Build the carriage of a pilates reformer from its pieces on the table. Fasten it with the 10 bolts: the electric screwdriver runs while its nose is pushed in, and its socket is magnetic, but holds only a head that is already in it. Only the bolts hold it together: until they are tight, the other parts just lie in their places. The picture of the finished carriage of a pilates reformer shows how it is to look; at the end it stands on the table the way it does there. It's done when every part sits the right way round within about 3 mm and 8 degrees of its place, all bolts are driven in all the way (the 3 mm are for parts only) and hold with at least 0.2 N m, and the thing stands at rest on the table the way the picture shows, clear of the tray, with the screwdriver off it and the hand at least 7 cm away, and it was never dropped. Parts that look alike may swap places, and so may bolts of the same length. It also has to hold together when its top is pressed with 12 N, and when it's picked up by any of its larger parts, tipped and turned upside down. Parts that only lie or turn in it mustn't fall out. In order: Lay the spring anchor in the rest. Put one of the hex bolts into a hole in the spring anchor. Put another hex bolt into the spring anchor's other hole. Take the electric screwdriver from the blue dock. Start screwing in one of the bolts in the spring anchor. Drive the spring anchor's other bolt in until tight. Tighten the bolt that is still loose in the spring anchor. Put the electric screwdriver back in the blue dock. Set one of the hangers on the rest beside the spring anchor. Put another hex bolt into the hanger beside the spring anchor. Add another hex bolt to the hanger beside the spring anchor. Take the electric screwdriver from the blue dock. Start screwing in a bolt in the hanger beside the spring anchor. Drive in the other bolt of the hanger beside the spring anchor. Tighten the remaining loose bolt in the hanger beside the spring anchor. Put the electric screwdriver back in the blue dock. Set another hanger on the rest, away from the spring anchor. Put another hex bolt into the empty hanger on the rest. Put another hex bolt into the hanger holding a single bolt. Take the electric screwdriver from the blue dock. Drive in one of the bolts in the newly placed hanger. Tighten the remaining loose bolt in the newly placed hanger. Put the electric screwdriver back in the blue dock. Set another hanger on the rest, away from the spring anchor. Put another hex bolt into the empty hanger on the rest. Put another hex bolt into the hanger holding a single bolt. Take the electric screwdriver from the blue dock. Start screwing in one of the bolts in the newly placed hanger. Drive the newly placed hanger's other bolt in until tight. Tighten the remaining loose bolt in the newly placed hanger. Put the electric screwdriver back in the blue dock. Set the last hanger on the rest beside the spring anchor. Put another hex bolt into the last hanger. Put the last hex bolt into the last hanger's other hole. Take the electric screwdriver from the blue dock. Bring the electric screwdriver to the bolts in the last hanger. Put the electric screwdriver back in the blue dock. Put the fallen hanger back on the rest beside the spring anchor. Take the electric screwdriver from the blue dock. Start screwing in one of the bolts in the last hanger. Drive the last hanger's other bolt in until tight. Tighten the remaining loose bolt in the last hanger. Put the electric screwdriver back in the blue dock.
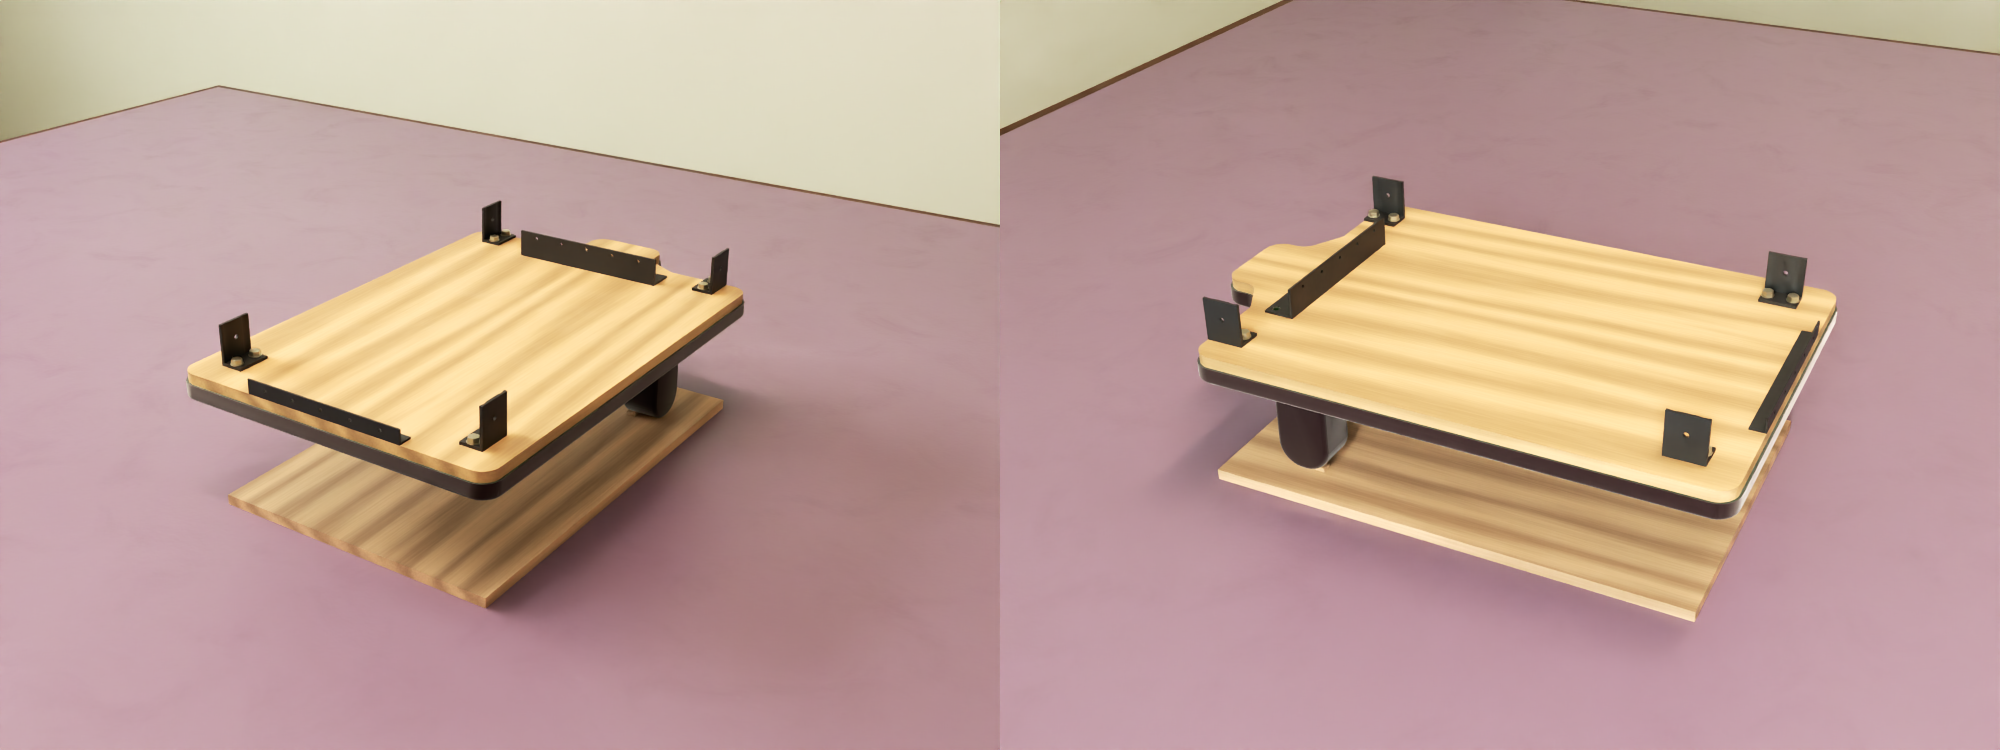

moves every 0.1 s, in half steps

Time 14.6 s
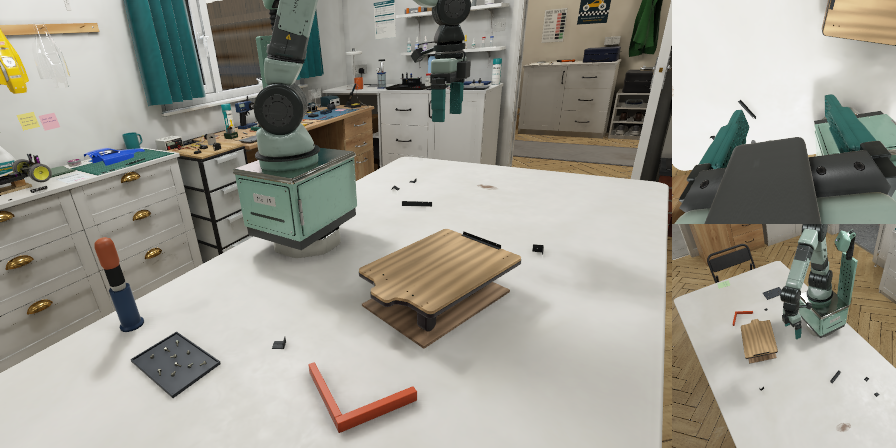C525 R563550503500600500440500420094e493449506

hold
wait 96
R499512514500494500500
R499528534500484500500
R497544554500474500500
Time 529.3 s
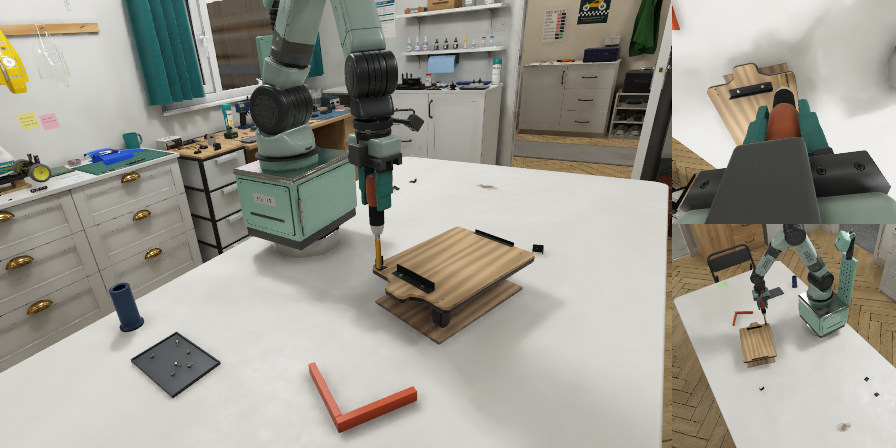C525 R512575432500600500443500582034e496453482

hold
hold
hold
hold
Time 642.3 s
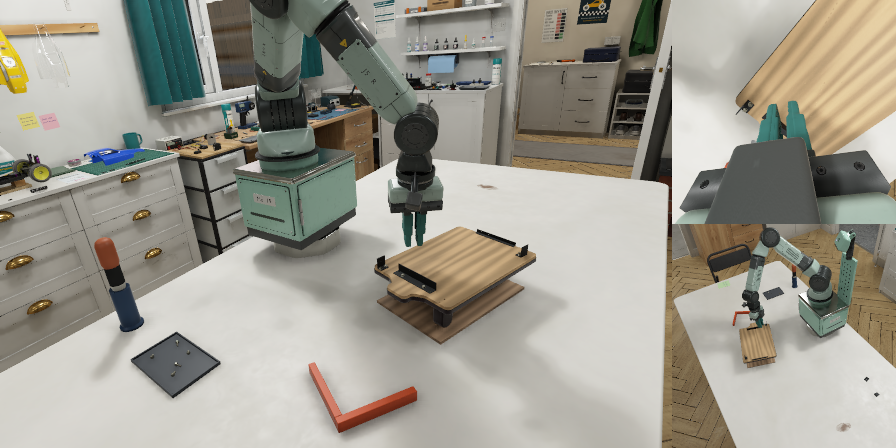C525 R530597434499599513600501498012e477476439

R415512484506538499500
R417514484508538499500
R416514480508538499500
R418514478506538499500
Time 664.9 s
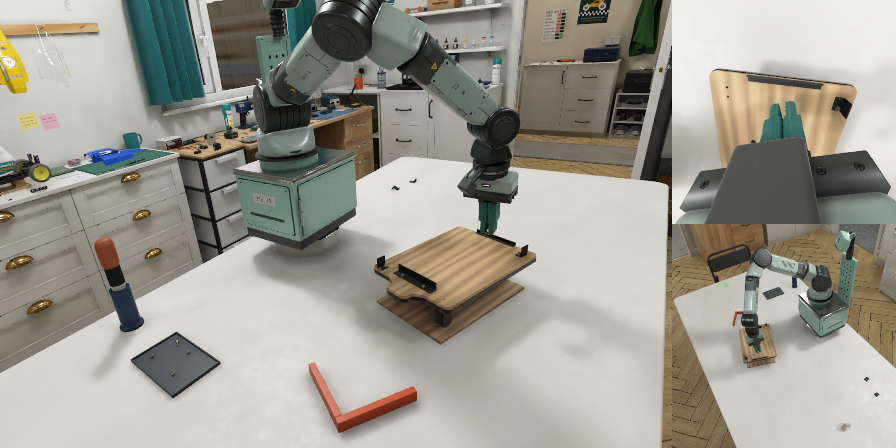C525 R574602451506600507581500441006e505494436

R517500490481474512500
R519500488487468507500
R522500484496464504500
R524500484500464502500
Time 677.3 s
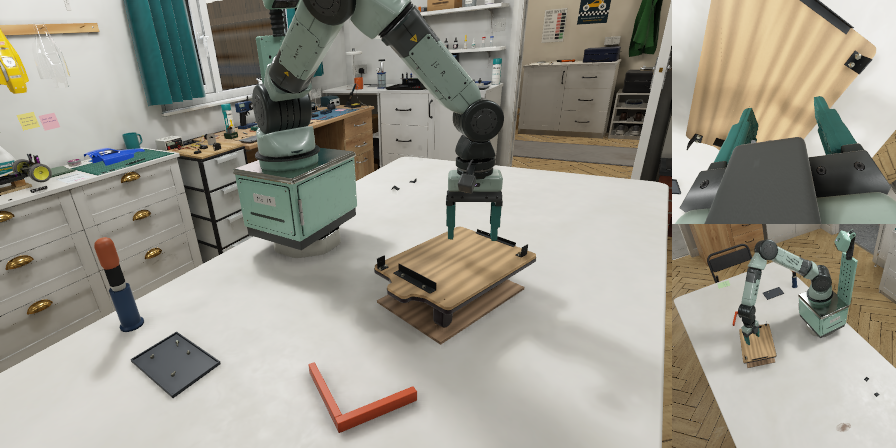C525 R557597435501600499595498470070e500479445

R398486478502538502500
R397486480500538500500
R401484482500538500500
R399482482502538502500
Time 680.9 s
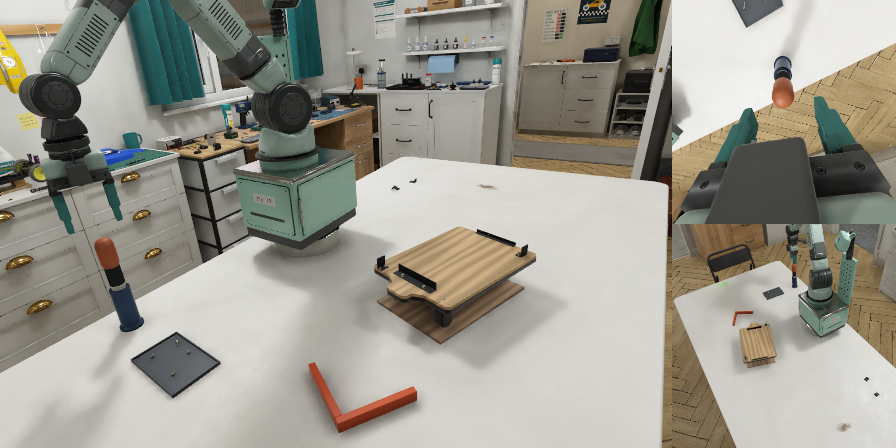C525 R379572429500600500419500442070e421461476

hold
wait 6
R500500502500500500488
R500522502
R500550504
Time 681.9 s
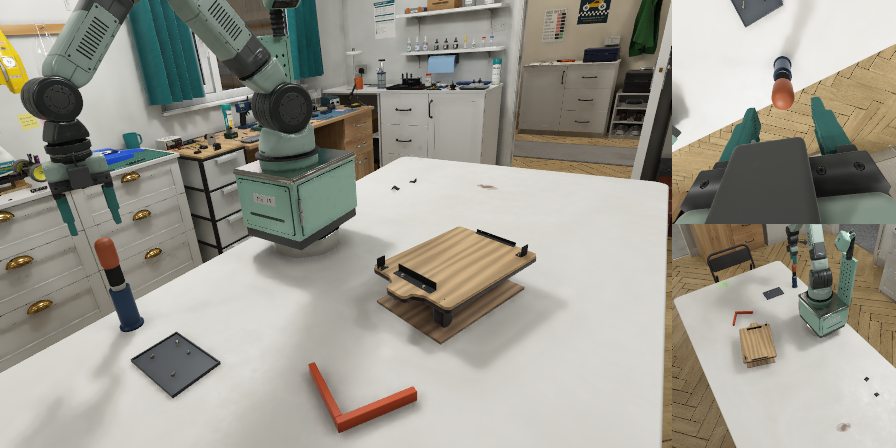C525 R379575429500600500419500442058e420461476

R502570504
R502570502
R500564500
R500554500
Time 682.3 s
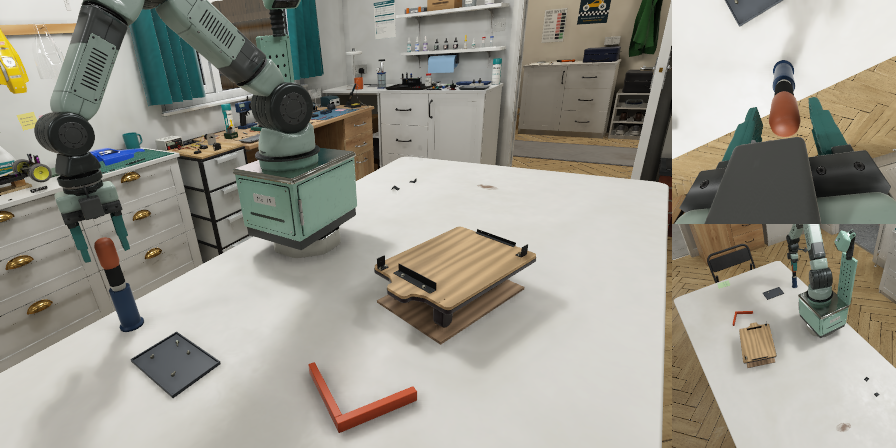C525 R379589430500600500419500442058e414468471

R500540500
R500528500
R500518500
R500510500500502500460
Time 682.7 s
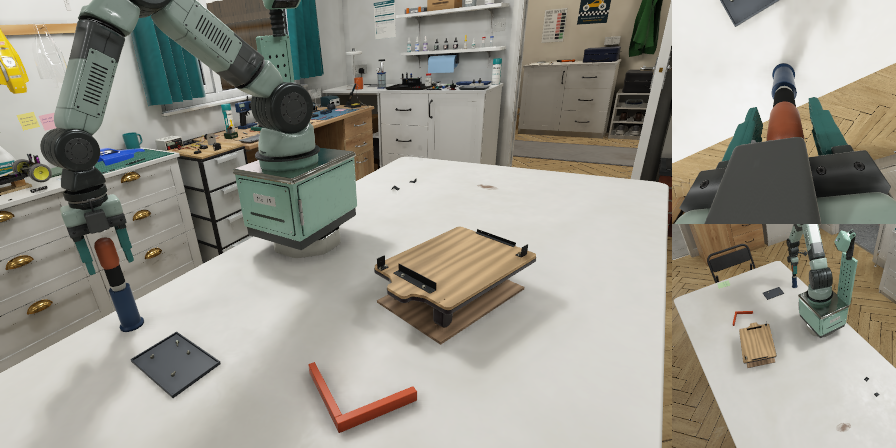C525 R379595430500600500419500442058e412471468

R500504500500502500460
R500502500500500500460
R500500500500500500460
R500500500500500500490
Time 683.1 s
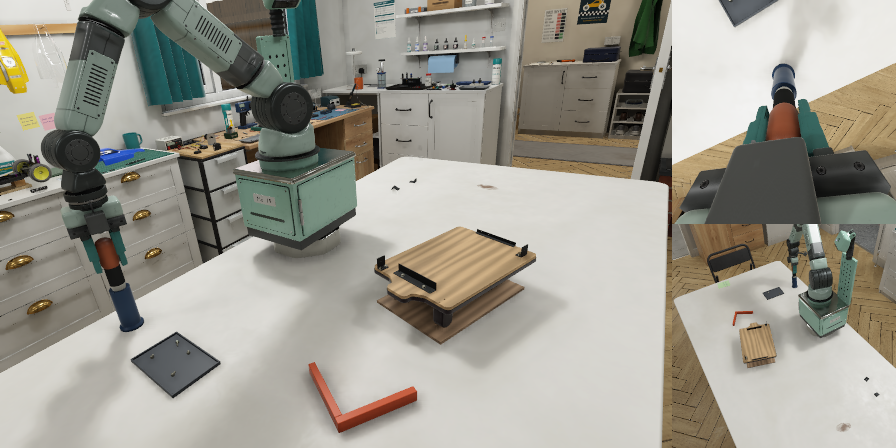C525 R379595430500600500418500442034e411471467

R500500500500500500490
R500500500500500500490
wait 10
Re507500493
hold
hold
hold
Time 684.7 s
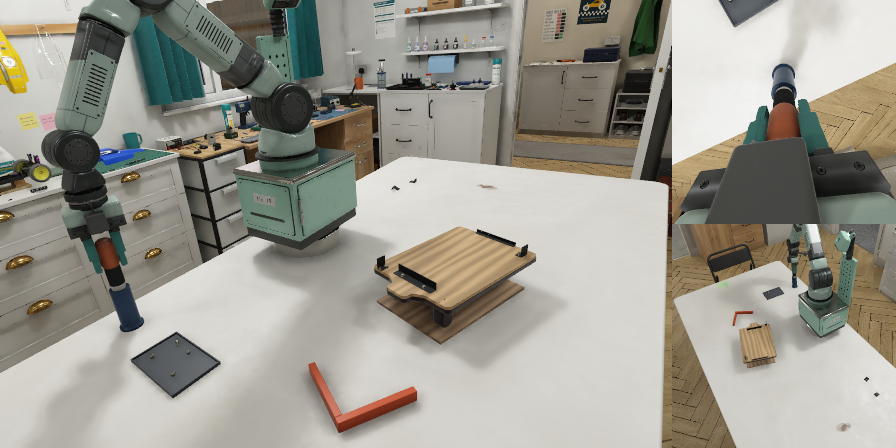C525 R379595430500600500418500442034e412471467

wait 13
R500498500
R500490500
R500478500
R498456500
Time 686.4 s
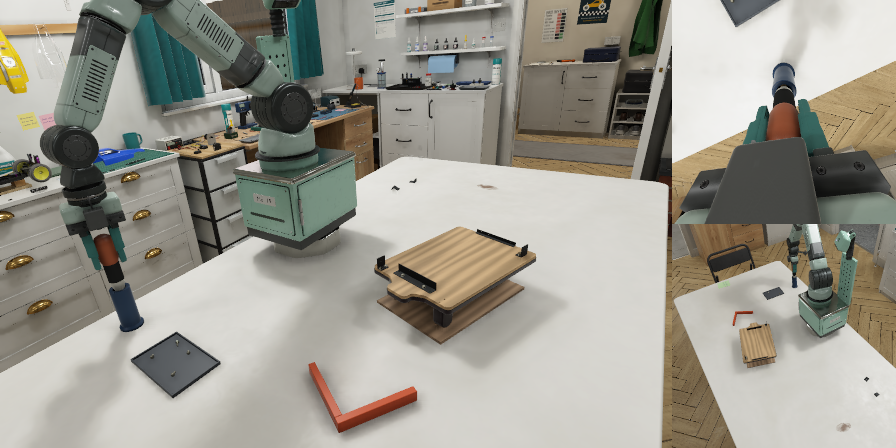C525 R379592430500600500418500442034e413470467

R498434500
R500416500
R500408500
R500410500
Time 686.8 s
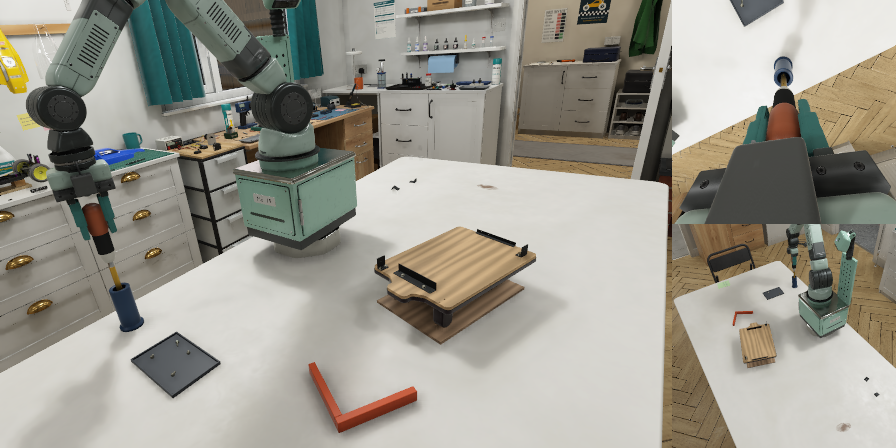C525 R379577430500600500418500442034e420462474

R504424502
R526450502500506500500
R554476501500512500500
R584492502500518500500
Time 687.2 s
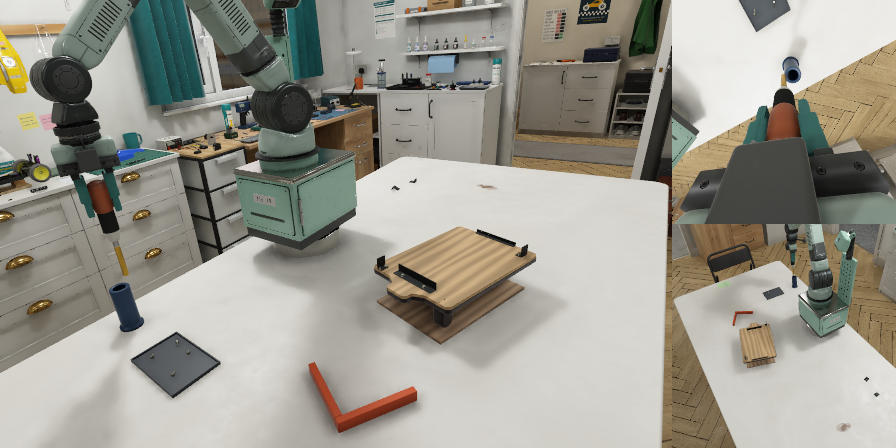C525 R387566430500600500415500447034e428456478

R598494503500522500500
R606494506500524500500
R610494509502524498500
R610494507502524498500
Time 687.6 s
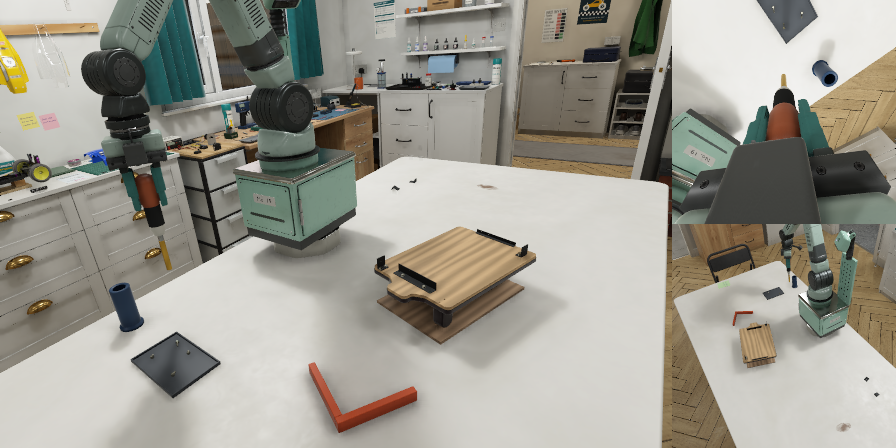C525 R410565431500600500407500463034e440451480

R606494504500524500500
R606494504500524500500
R608496504500524498500
R604498502500524498500
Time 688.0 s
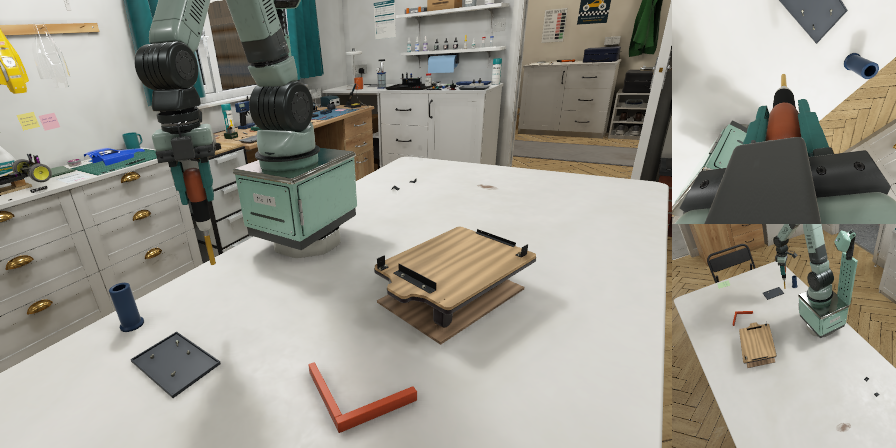C525 R432565431500600500402500480034e451448484

R608500502500524500500
R606500504500524500500
R606500506500524500500
R608500506500524498500
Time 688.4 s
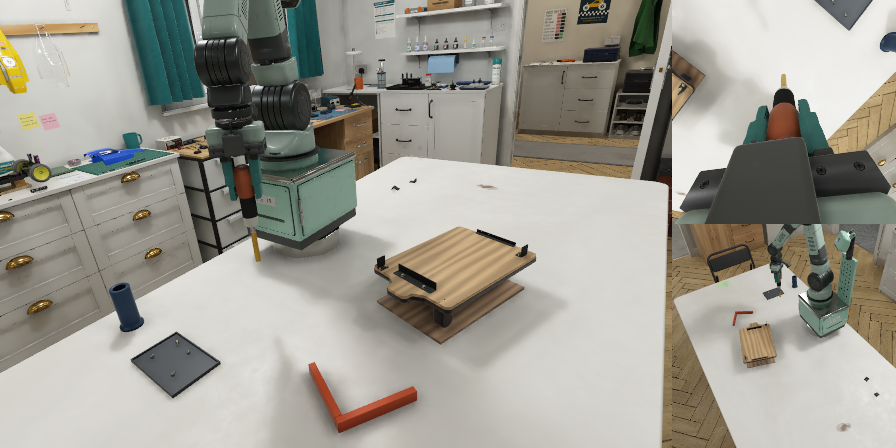C525 R455565432499600500400499497034e459446487

R608498506500524498500
R608498506500524498500
R608498504500524500500
R610500505500524500500
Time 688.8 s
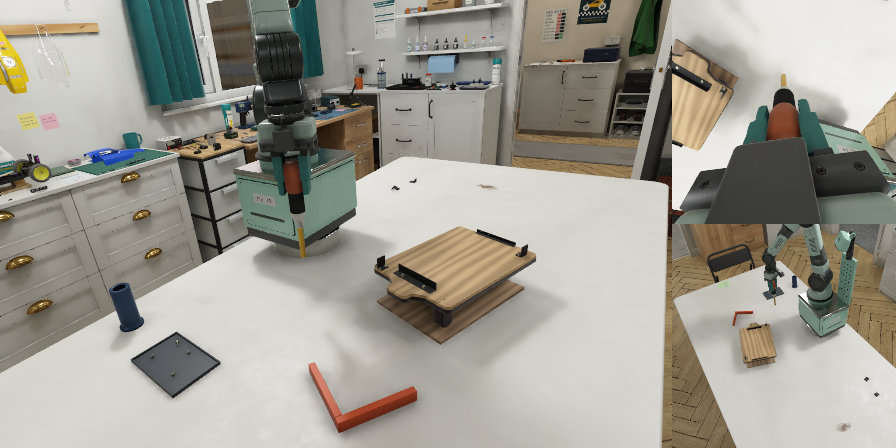C525 R477565433499600500401499515034e464446487

R610500507500524500500
R608500506500524498500e520506478
R604498504498524498500
R604500502500526498500
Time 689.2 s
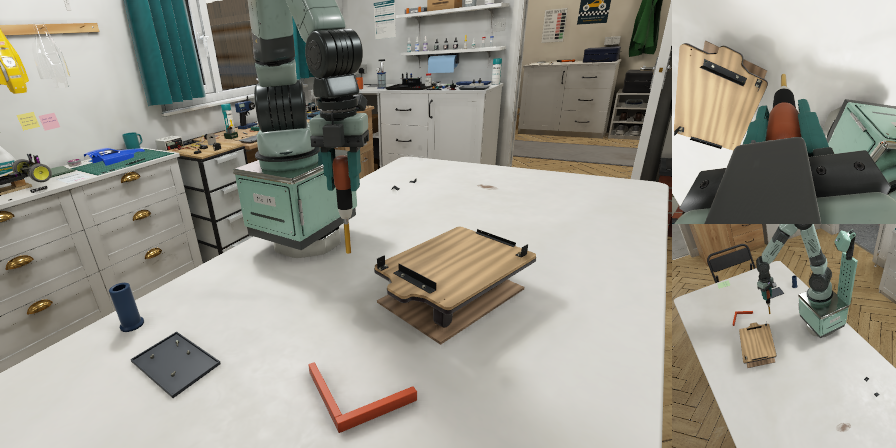C525 R500565434500600500405500532034e469447482

R610502501500524500500
R610502501500524500500
R612502503500524498500
R606500506500524498500
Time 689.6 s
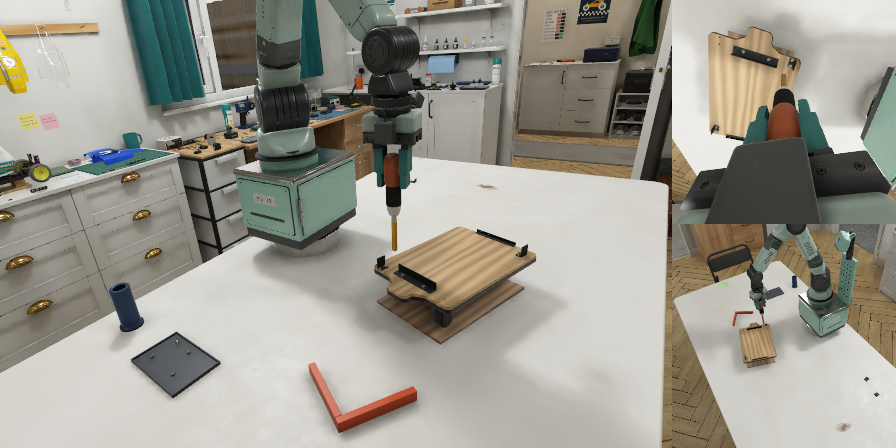C525 R524566434500600500412500548034e478451475

R608500508500524500500
R606502508500524500500
R610504509498524498500e559530475
R606502508498524498500
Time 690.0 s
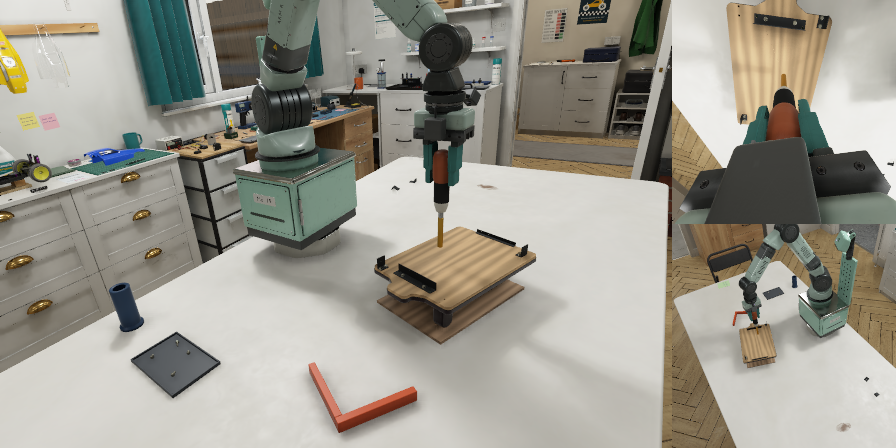C525 R546567436500600500422500563034e491456470

R604502506500524500500
R602506506500524500500
R604510506500524498500
R600510506500522498500
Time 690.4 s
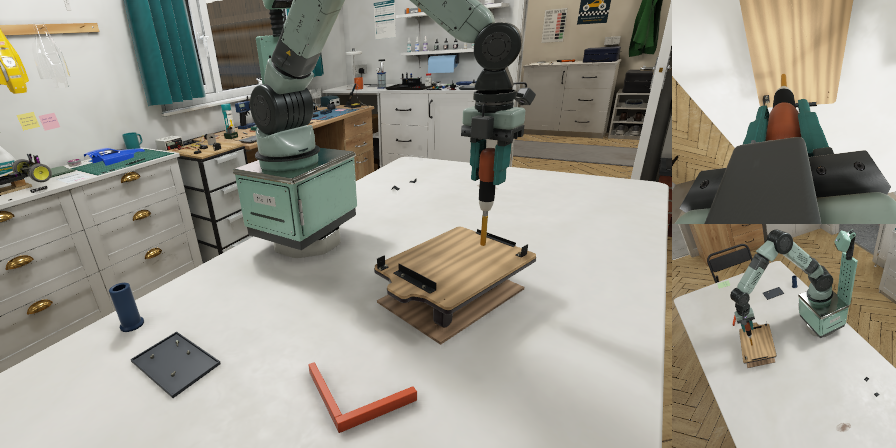C525 R568568437500600500434500576034e505464466

R590512503500520500500
R566512502498514500500
R542512502498508500500
R520508500500504498500
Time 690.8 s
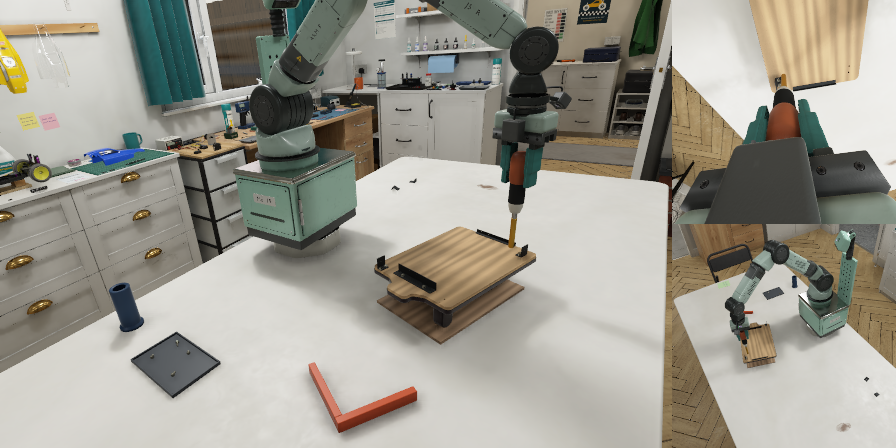C525 R580571437500600500441500581034e515472466

hold
hold
hold
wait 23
R505500507
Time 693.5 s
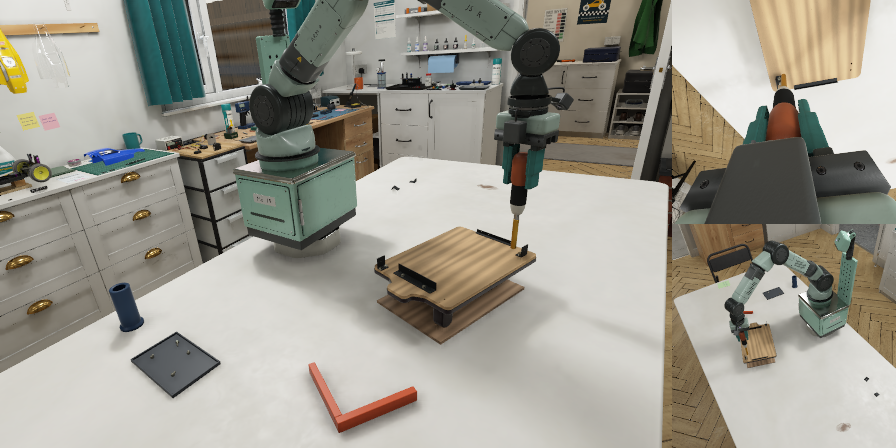C525 R581571437501600500442500581034e516473465

R513504513
R513510515
R507512509
R504512502
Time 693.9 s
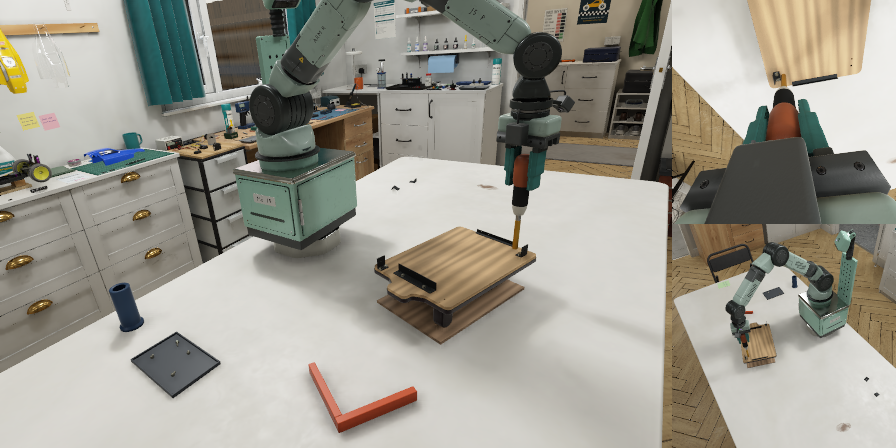C525 R583573439500600500442500581034e518474466

R502510500
R500506500
R500506500
hold
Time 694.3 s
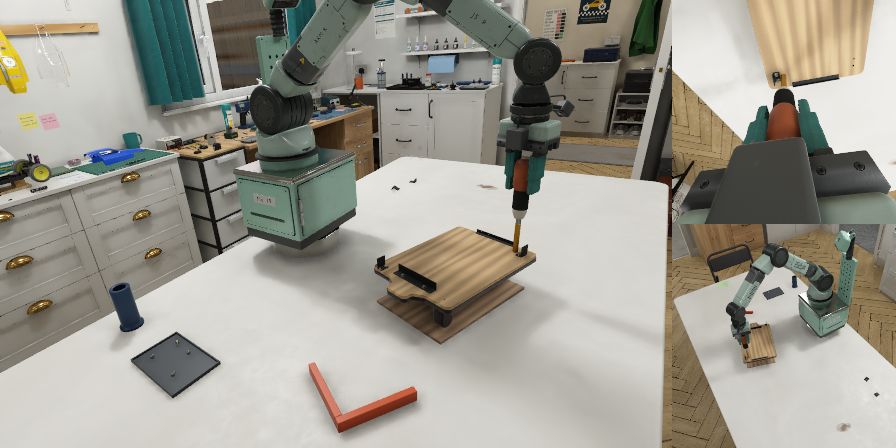C525 R583575439501600500442500581034e519475466

hold
hold
hold
hold
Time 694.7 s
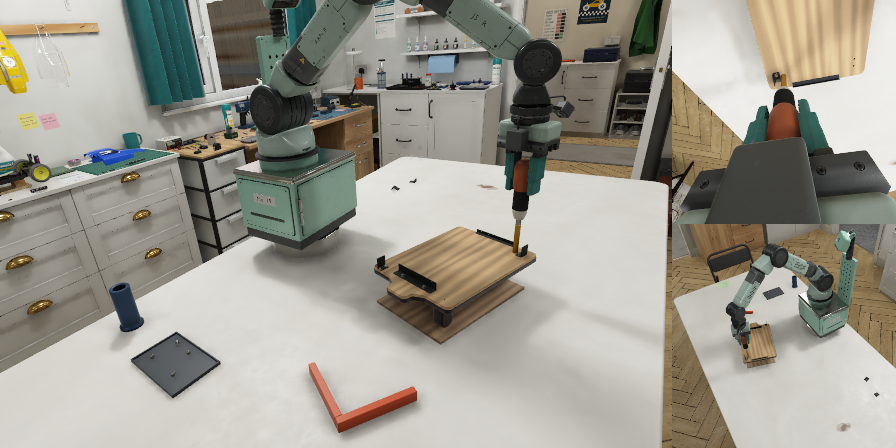C525 R583576439500600500442500581034e519475466

hold
Re513496527
hold
R500496502
